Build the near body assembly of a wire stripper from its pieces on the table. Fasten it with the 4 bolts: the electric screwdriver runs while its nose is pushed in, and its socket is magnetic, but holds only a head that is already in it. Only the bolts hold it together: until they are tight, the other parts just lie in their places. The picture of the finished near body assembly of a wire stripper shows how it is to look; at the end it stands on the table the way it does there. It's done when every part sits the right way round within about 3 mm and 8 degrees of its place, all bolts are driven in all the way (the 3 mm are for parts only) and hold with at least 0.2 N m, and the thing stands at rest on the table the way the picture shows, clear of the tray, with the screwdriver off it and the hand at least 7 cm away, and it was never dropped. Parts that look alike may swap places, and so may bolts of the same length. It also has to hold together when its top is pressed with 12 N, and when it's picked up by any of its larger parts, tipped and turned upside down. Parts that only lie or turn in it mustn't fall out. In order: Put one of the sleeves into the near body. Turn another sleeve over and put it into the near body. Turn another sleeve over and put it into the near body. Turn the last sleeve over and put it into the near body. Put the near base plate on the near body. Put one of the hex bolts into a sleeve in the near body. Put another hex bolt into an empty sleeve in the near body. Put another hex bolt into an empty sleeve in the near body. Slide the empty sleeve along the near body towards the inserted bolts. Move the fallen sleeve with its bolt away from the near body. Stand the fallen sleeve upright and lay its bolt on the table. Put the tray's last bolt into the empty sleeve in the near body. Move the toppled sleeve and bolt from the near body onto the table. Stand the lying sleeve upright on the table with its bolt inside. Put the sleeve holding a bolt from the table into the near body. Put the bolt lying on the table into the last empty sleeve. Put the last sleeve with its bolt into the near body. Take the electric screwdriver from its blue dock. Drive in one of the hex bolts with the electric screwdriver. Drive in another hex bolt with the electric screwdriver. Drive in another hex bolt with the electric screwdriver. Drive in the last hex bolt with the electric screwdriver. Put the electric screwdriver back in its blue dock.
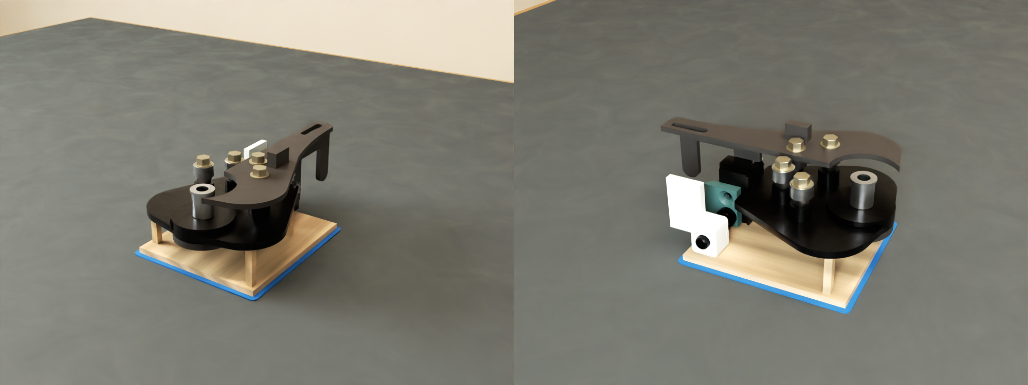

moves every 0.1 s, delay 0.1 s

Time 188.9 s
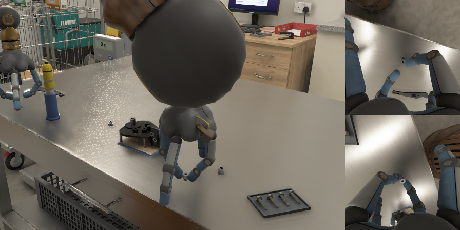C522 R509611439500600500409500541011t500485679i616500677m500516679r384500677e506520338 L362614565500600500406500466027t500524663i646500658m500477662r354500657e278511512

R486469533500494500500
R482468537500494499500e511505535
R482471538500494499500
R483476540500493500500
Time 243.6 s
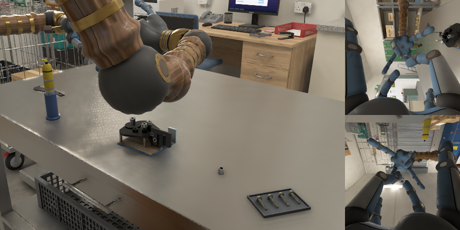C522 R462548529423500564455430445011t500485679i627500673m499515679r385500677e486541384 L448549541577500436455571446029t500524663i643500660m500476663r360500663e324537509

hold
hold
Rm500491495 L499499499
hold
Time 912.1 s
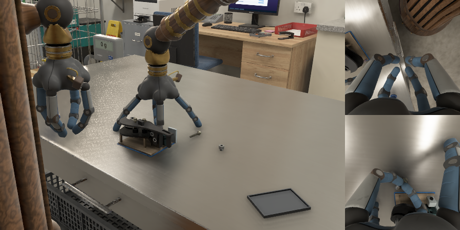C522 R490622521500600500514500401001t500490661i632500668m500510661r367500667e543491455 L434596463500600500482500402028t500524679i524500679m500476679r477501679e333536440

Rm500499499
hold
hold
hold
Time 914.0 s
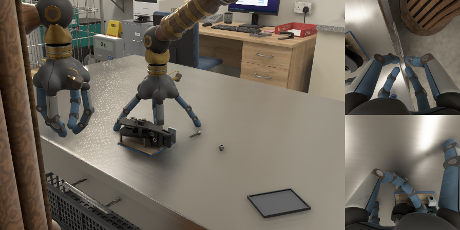C522 R489622521500600500514499401000t500490661i631500669m500510661r369501669e543491456 L434596463500600500482500402028t500524679i524500679m500476679r477501679e333536440

R499501506t500501499
R498501508
R498501509
R497501509
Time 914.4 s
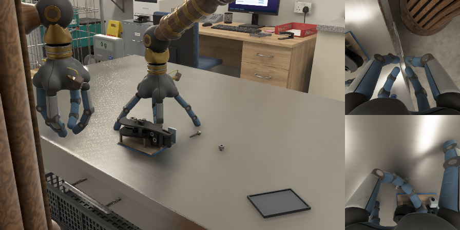C522 R489622524500600499514499401000t500490661i630502669m500510661r370502669e541491457 L434596463500600500482500402028t500524679i524500679m500476679r477501679e333536441

R498501509
R498501509
R498501509
R498501509
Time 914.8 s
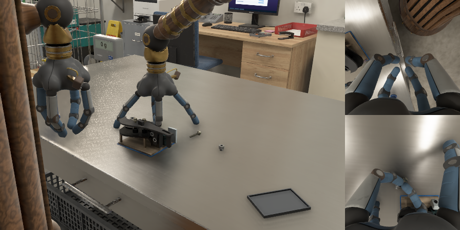C522 R488622528500600499515499401000t500490661i630502669m500510661r370502669e537492459 L434596463500600500482500402028t500524679i524500679m500476679r477501679e333536440

R498501508
R499501507
R499501505
R499501503
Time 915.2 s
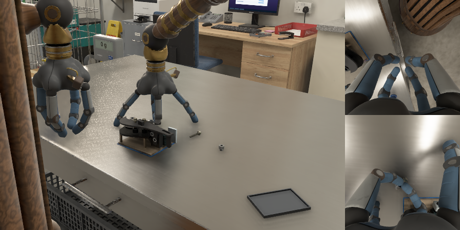C522 R488622531500600499514499401000t500490661i630502670m500510661r370502669e535492460 L434596463500600500482500402028t500524679i524500679m500476679r477501679e333536440

hold
hold
hold
hold
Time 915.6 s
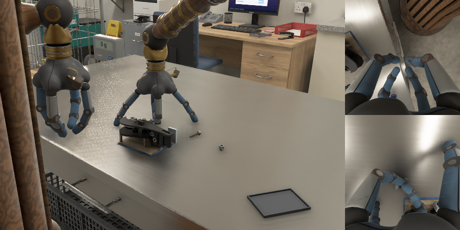C522 R488622532500600499515499401000t500490661i630502670m500510661r370502669e535492460 L434596463500600500482500402028t500524679i524500679m500476679r477501679e333536440

hold
hold
Rt500501500
hold
hold
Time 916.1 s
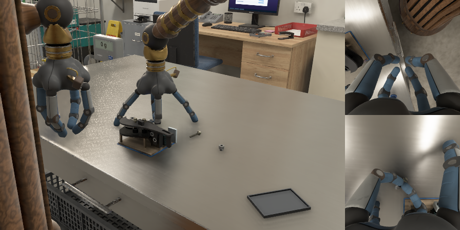C522 R488622532500600499515499401000t500490662i630502670m500510661r370502669e535492460 L434596463500600500482500402028t500524679i524500679m500476679r477501679e333536440

hold
hold
Rt500502499
hold
hold
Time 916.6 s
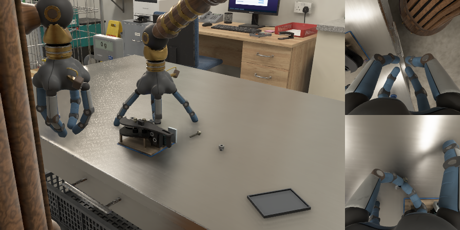C522 R488622532500600499515499401000t500490662i630502670m500510661r370502669e535492460 L434596463500600500482500402028t500524679i524500679m500476679r477501679e333536440

hold
Rm500497499
hold
hold
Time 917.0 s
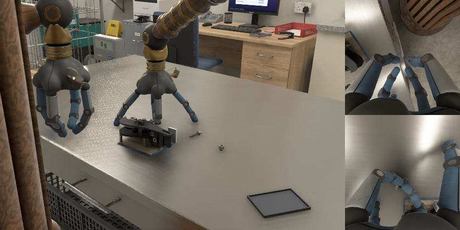C522 R488622532500600499515499401000t500491662i630502670m500510662r370502669e535492460 L434596463500600500482500402028t500524679i524500679m500476679r477501679e333536440

Rm500497498
hold
hold
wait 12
Rt500503499i497498502m500496497r502498502
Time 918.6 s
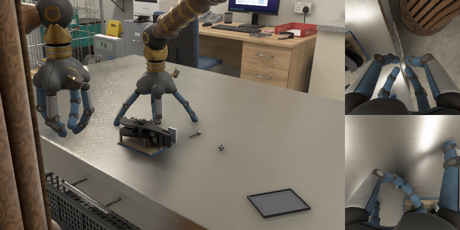C522 R488622532500600499515499401000t500491662i630502670m500509662r370502669e535492460 L434596463500600500482500402028t500524679i524500679m500476679r477501679e333536440

Rt500507495i498498501m500489492
R499502500t500509493m500487489
Rt500503497i499499501m500494496r501499500
Rt500499500i500500501m500501500r499500499
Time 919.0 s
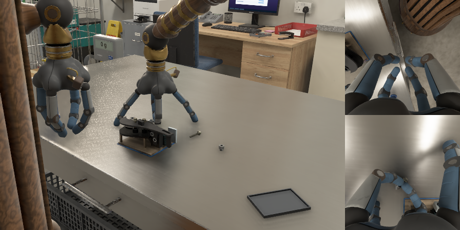C522 R488622532500600499515499401000t500491662i630502669m500510662r370502670e535492460 L434596463500600500482500402028t500524679i524500679m500476679r477501679e333536440

Rt500498500i499500500
Rt500497500i500499500m500503500r500499500
Rt500497500i499499500m500503500r501499500
Rt500496500m500504500
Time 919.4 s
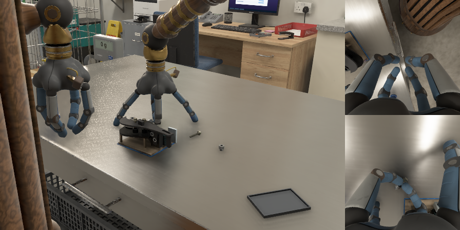C522 R488622532500600499515499401004t500488662i631502669m500512662r370503669e534492460 L434596463500600500482500402028t500524679i524500679m500476679r477501679e333536440

Rr501499501
hold
hold
Ri498499501r502499501
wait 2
Ri498498502r502498502
hold
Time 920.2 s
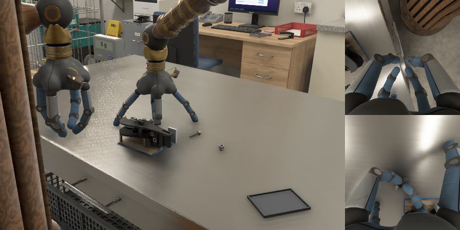C522 R488622532500600499515499401009t500485662i631502669m500514662r370502669e535492460 L434596463500600500482500402028t500524679i524500679m500476679r477501679e333536440

Ri497498502r503498502
Rr502498501
hold
Rr503499501
Ri497499502
hold
R500503499
R500504499i496498503r504498503
R500504498
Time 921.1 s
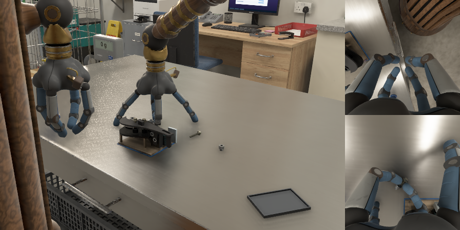C522 R488622532500600500515499401009t500485662i631502669m500514662r369502668e534492460 L434596463500600500482500402028t500524679i524500679m500476679r477501679e333536440

R500505498
Ri495499503
Rt500503501i514498489m500497501r486498490
Rt500504501i515499489m500496501r485498489
Rt500504501i514499489
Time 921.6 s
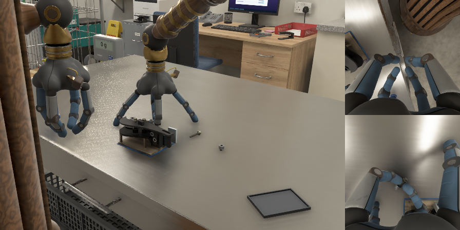C522 R488623532500600500515499401007t500487663i636500665m500513663r363500665e534493460 L434596463500600500482500402028t500524679i524500679m500476679r477501679e333536440

Rt500504500m500495500
Rt500500499i501500499m500498498r499500499
Rt500502498i495500504m500495496r505500504
Rt500504496i492500506m500493494r508500506
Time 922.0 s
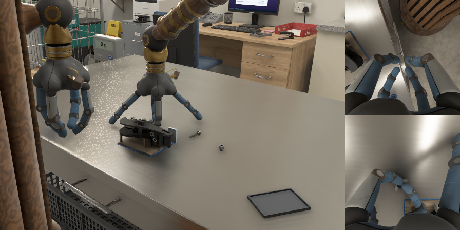C522 R488623532500600500515500401002t500489662i645500658m500511662r355500658e534493460 L434596463500600500482500402028t500524679i524500679m500476679r477501679e333536440

Rt500504497i492500506m500494495r508500506
R500500499i492500506m500494496r508500506
Ri492500506r508500506
hold
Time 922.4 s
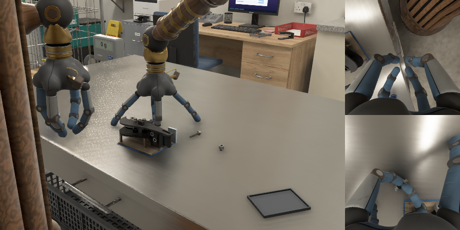C522 R488623532500600499515499401001t500490661i638500663m500510662r361500663e534493460 L434596463500600500482500402028t500524679i524500679m500476679r477501679e333536440

Ri492500506r508500506
Ri492500505
Ri492500505r508500505
Ri492500505
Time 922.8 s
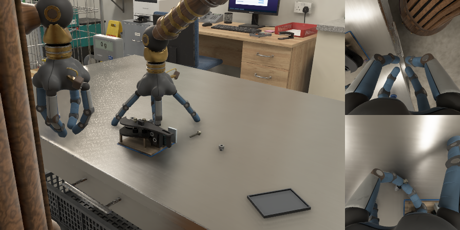C522 R488623532500600500515500401001t500490661i637500665m500510662r363500664e534493460 L434596463500600500482500402028t500524679i524500679m500476679r477501679e333536440

Ri492500505r508500505
Rr508500505
Ri492500505
hold
